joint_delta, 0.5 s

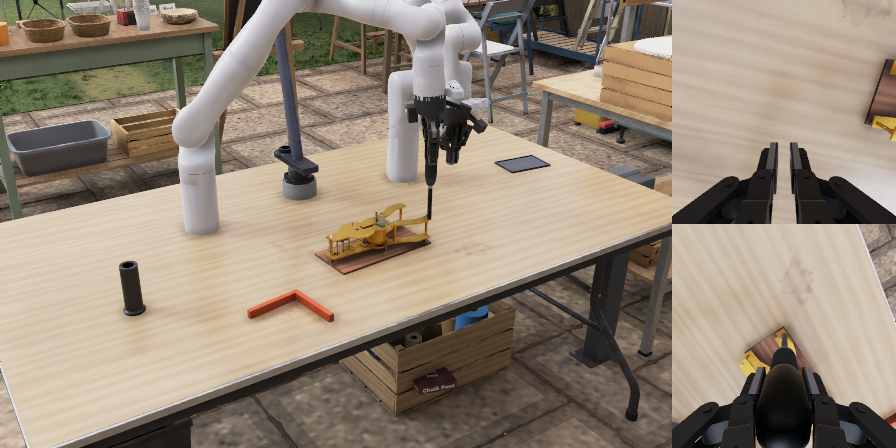R joints 58 39 19 62 -13 76 -160, 453 119 248, 5 6 -100, 86 -50 1, 34. L joints 10 8 2 127 0 44 -19, 338 286 171, 0 0 -100, 20 -98 0, 11. Camera 1775 -952 876, -77 47 -44, 52 85 -1

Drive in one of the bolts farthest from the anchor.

R497506496507494496503491
